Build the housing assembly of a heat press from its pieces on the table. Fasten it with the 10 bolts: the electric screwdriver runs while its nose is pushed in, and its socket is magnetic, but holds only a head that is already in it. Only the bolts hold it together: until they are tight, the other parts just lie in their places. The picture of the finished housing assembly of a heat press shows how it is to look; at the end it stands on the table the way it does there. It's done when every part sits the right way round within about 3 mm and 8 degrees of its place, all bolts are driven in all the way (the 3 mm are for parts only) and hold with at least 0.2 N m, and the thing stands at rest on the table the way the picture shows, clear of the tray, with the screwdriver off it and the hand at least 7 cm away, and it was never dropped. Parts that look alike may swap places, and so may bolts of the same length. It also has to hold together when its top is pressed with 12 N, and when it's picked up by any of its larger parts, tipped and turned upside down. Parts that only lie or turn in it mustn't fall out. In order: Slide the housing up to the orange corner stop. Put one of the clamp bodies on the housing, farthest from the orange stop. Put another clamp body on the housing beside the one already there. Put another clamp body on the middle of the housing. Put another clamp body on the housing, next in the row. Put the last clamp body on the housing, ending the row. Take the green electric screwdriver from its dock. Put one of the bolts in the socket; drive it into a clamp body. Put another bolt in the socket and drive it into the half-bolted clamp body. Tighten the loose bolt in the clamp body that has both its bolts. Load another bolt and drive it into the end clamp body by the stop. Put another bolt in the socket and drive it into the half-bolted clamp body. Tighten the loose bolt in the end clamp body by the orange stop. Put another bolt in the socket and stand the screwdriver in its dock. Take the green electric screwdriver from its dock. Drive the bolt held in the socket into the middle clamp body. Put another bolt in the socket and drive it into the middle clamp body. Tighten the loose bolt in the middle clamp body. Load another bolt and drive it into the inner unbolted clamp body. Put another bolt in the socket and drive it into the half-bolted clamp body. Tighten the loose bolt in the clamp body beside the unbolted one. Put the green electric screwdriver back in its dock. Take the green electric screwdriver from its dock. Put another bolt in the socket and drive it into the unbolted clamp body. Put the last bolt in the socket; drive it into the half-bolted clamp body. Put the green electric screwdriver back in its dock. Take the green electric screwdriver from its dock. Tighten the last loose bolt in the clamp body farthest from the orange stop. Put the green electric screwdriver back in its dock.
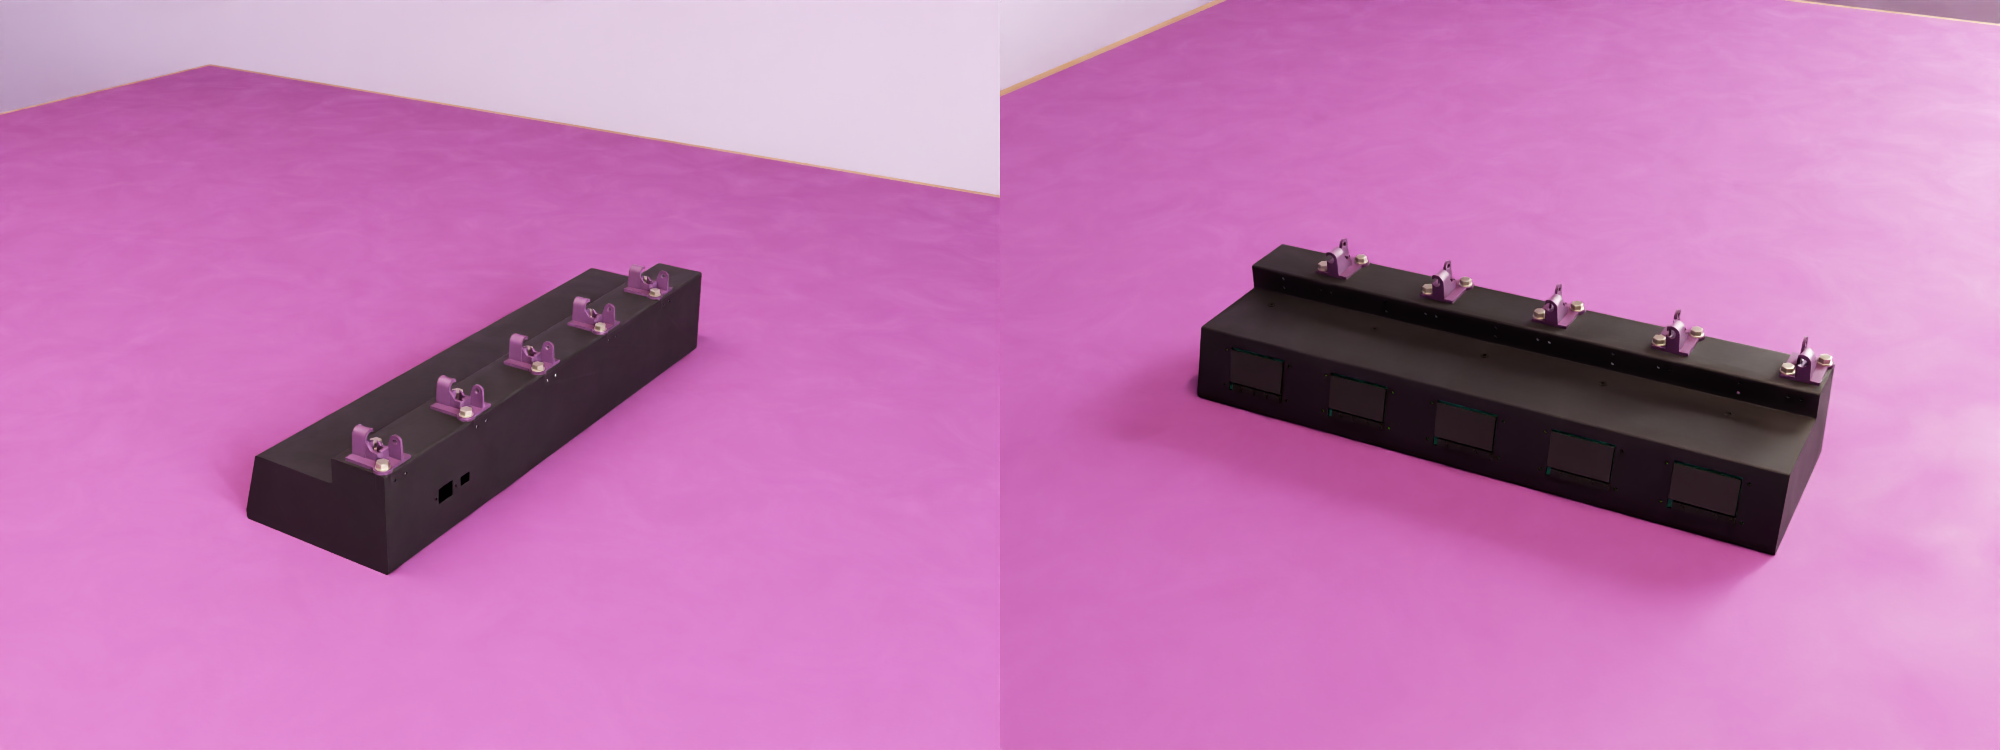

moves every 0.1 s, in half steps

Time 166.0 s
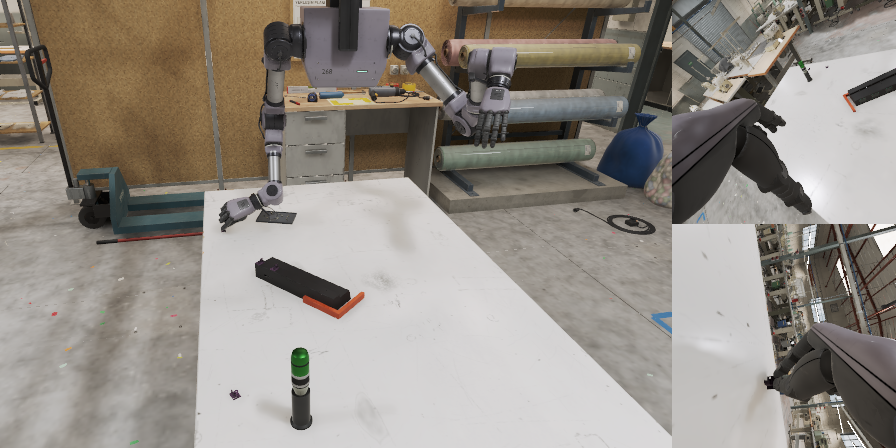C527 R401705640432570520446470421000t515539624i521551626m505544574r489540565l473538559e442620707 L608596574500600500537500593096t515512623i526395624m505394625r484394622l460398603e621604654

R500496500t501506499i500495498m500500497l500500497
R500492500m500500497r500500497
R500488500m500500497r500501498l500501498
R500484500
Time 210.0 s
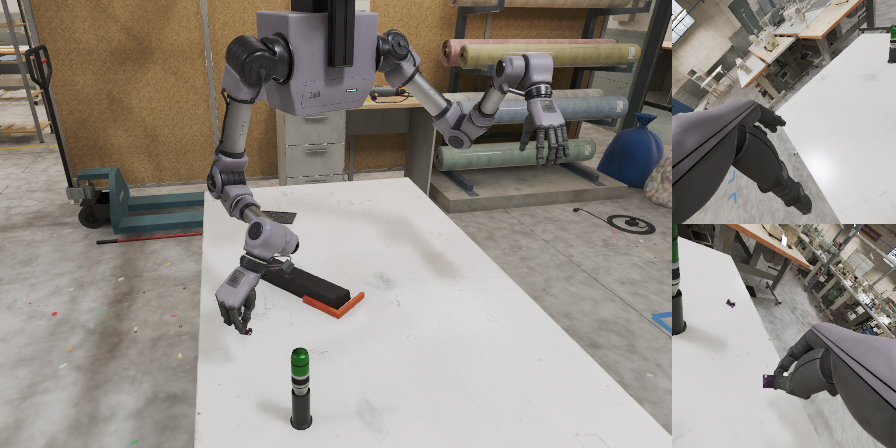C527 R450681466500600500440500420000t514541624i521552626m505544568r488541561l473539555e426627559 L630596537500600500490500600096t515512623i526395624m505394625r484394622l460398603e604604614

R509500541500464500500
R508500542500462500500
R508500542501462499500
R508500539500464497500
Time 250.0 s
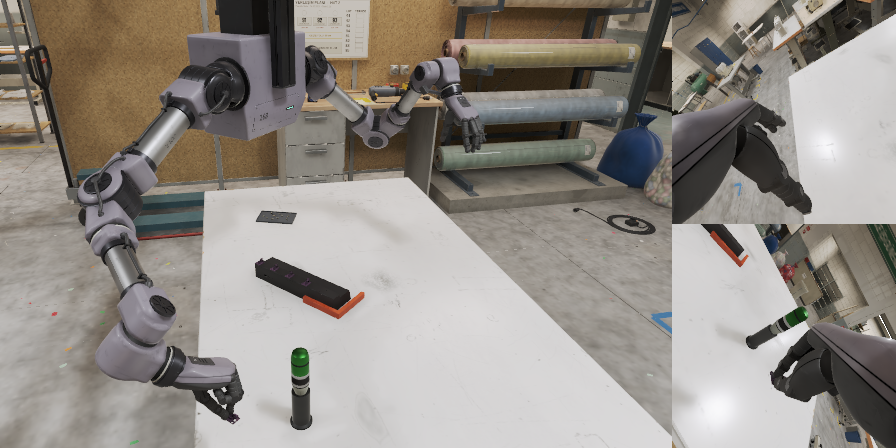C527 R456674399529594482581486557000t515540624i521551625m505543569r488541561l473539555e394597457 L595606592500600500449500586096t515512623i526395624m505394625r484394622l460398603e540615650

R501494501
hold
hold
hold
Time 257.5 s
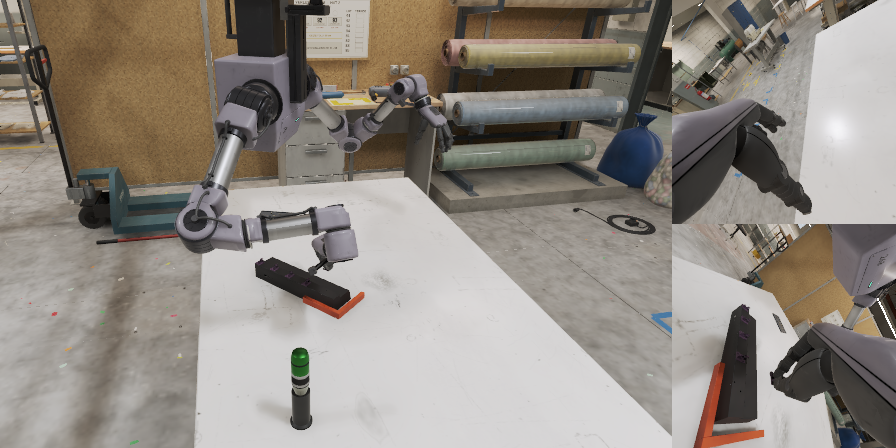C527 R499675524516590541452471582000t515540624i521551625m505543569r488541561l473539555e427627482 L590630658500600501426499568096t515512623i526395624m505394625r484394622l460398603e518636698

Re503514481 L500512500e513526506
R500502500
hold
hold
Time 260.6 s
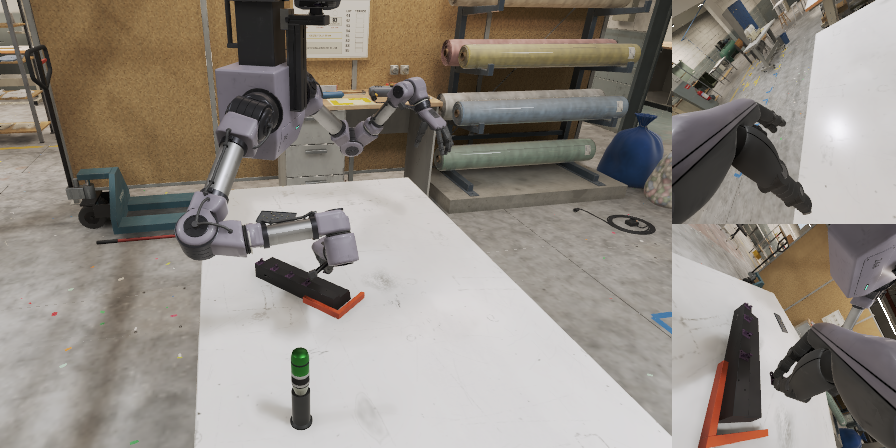C527 R499676524515590541451471582000t515540624i521551625m505543569r488541561l473539555e428628480 L590631658500600500426500568096t515512623i526395624m505394625r484394622l460398603e519639698

R499508501
R496518502501500499500
R493532502
R487544502501500499500
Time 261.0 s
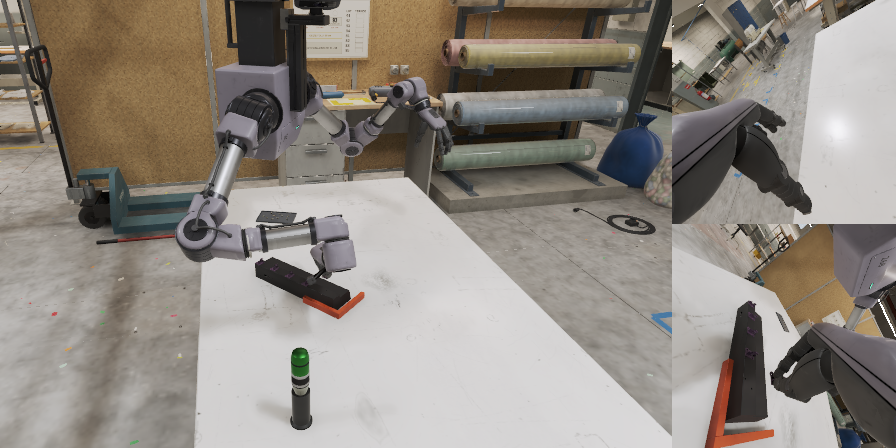C527 R498681524516589542451470582000t515540624i521551625m505543569r488541561l473539555e427631482 L590631658500600500426500568096t515512623i526395624m505394625r484394622l460398603e519639698

R488552505503500497500
R489552503503500497500
R493540502
R496528502 L500500500
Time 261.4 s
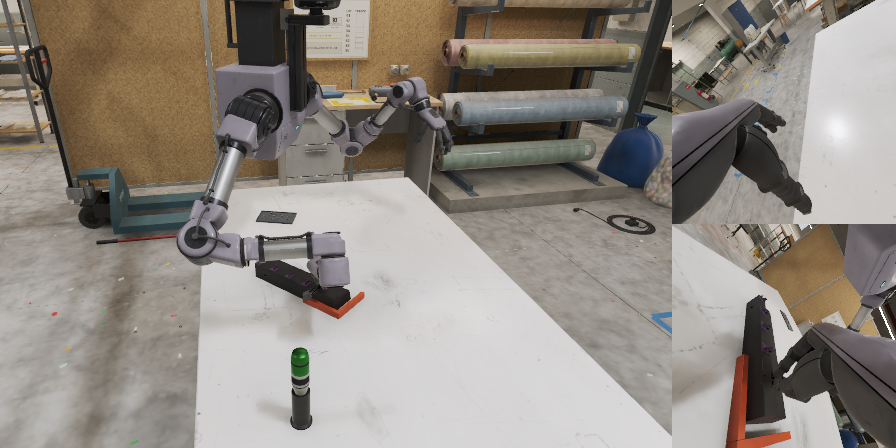C527 R496691525518588544451470581000t515540624i521551625m505543569r488541561l473539555e425639489 L590631659500600501426500568096t515512623i526395624m505394625r484394622l460398603e519639698

R497518500500500500500
R497510500
R499504499
R500502500
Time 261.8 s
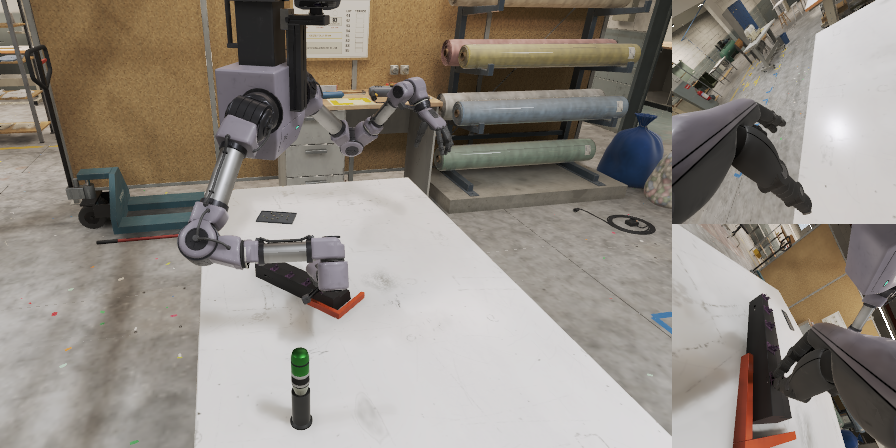C527 R495693525518588544451469581000t515540624i521551625m505543569r488541561l473539555e424640491 L589631658500600500426500568096t515512623i526395624m505394625r484394622l460398603e519639699

hold
hold
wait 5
R500502500
hold
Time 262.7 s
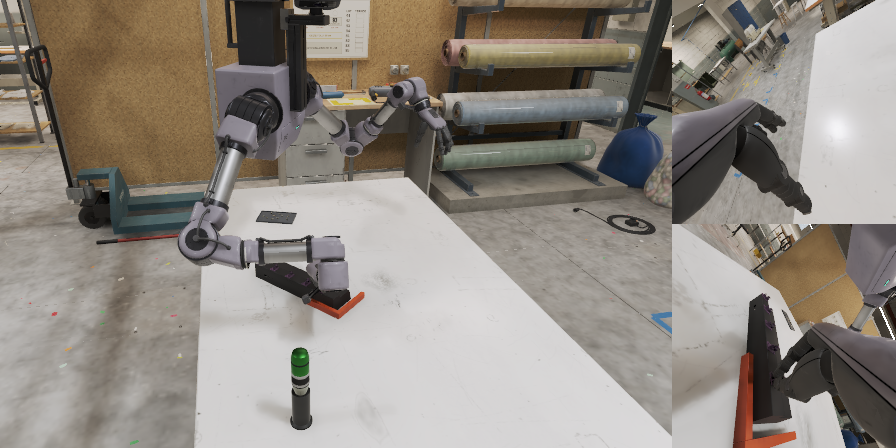C527 R495694525518588544451469581000t515540624i521551625m505543569r488541561l473539555e424641491 L589631659500600500426500568096t515512623i526395624m505394625r484394622l460398603e519639699

hold
R500502500
hold
hold
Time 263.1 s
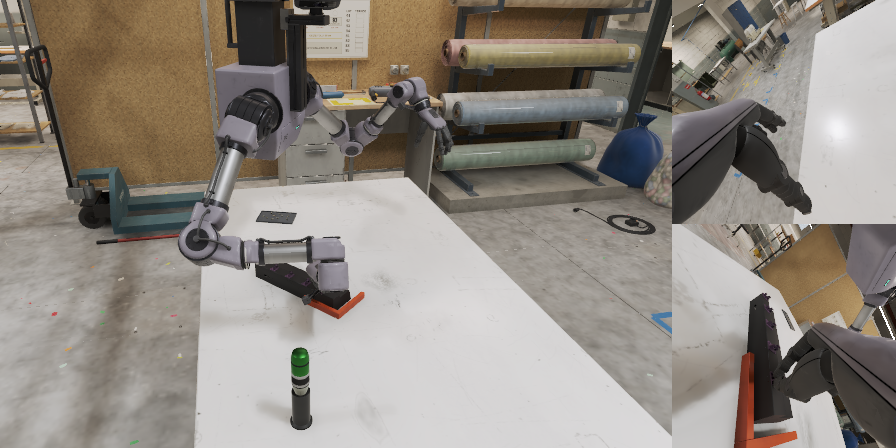C527 R495694525518588544451469581000t515540624i521551625m505543569r488541561l473539555e424641492 L589631659500600500426500568096t515512623i526395624m505394625r484394622l460398603e519639699

hold
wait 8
Rt500501500i500498500
Rt500499500i500501500
hold
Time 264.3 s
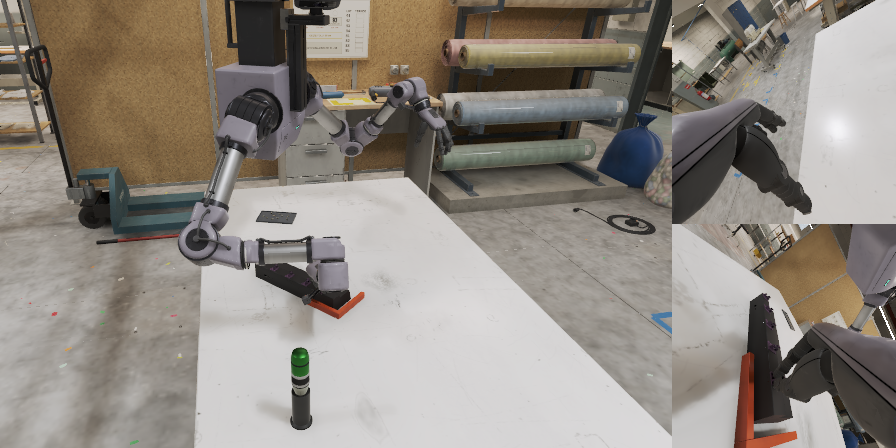C527 R495694525518588544451469581000t514539624i521550626m505543569r488541561l473539555e424641492 L589631659500600500426500568096t515512623i526395624m505394625r484394622l460398603e519639699

Rt500499500i500501499
Rt500499500i500503500
Rt501499500i501505500
Rt501495500i501514501m500500501r500500501l500500501
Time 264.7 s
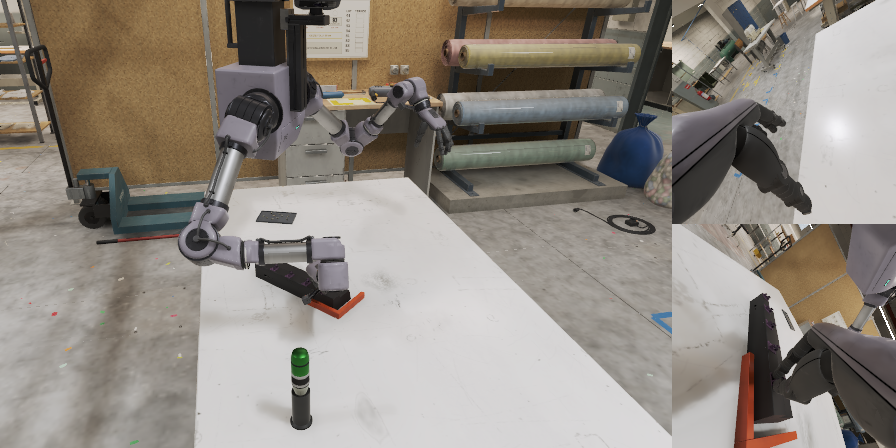C527 R495694525518588544451470581000t514537624i521551626m505543569r488541561l473539555e424641492 L589631659500600500426500568096t515512623i526395624m505394625r484394622l460398603e519639699

Rt501494500i501513498m500500503r500499503l500499502
Ri501507499m500500504r500499504l500499503
Rt500495501i500501500m500500504l500499503
R500500500t500496501i500498501r500500502
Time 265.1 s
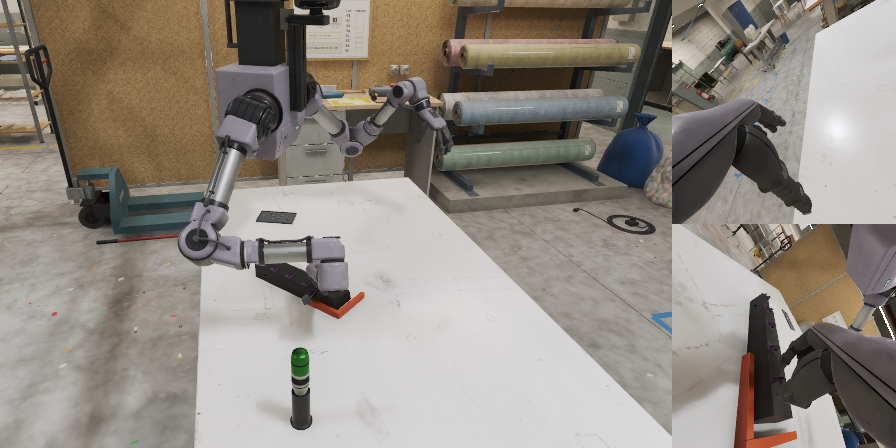C527 R495694525518588544451470581005t515533624i522561625m505543573r489540565l473538559e424641492 L589631658500600500426500568096t515512623i526395624m505394625r484394622l460398603e519639699

R500498500
R500492497m500500501r500500501
R500486494
R505478494t500502500
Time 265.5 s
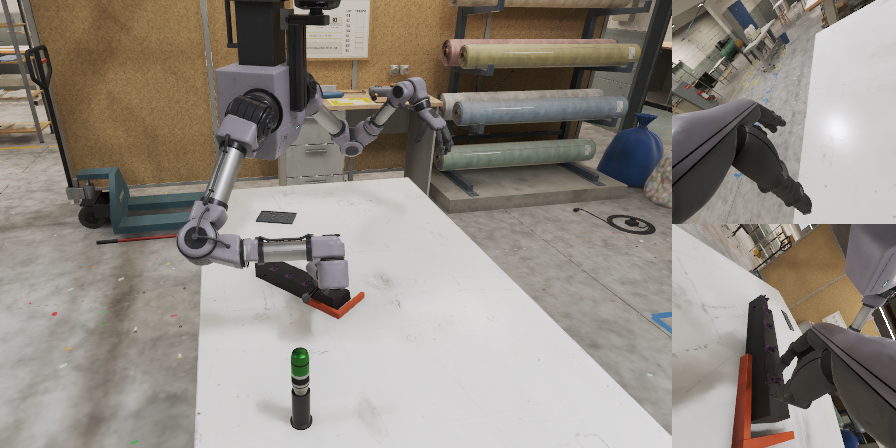C527 R495692524518588544451470582007t515530625i522560625m505543574r489540566l473538559e424639490 L589631659500600500426500568096t515512623i526395624m505394625r484394622l460398603e519639699

R514472496t500503500
R518468500
R517468502
R513478501
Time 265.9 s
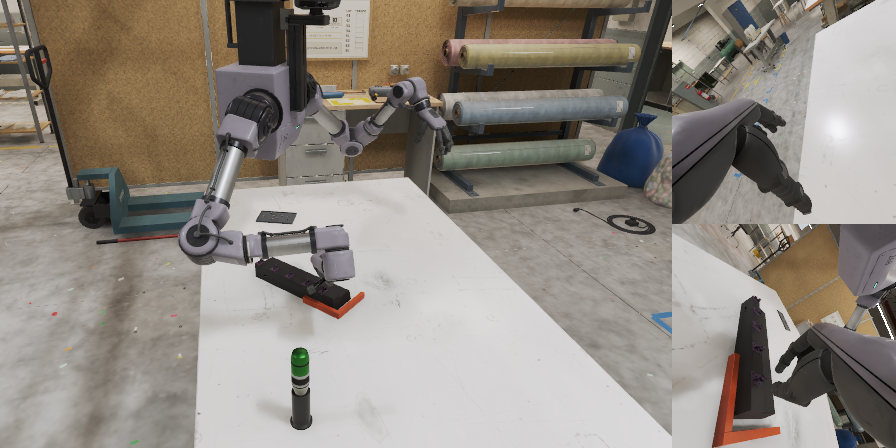C527 R499685524518588543451470582004t515533625i522560625m505543574r489540566l473538559e427636487 L590631659500600500426500568096t515512623i526395624m505394625r484394622l460398603e519639699

hold
hold
hold
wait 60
Lr500505501
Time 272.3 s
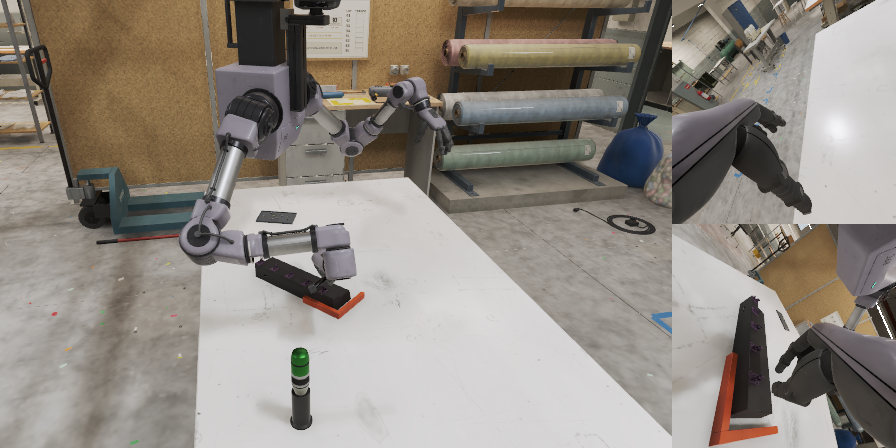C527 R499685524518588544451469581004t515533625i522560625m505543574r489540566l473538559e427636486 L589631659500600500426500568096t515512623i526395624m505394625r484394622l460398603e519639699

Lr502528499l503515506
Lr505559477l510546501
Lr504558451l513562477
Lr502534448l509546453
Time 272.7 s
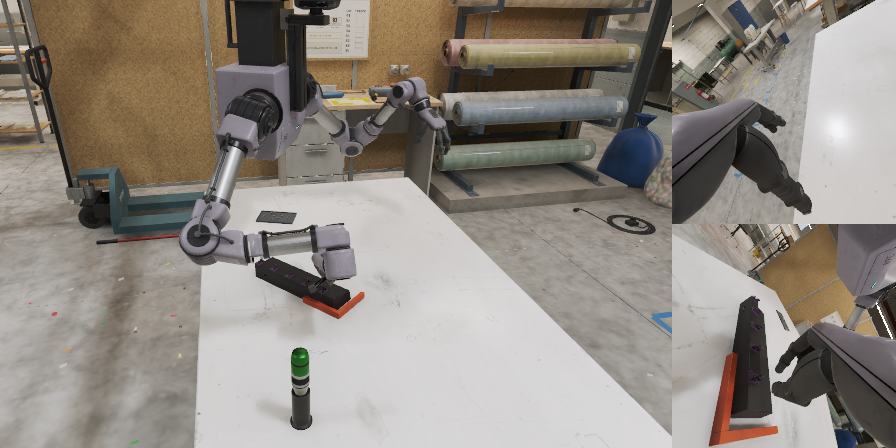C527 R499685524518588544451469581004t515533625i522560625m505543574r489540566l473538559e427636486 L589631659500600500426500568096t515512623i526395624m505394625r489452599l470445603e519639699

hold
hold
Lr500500497l500500495
Ll500499496
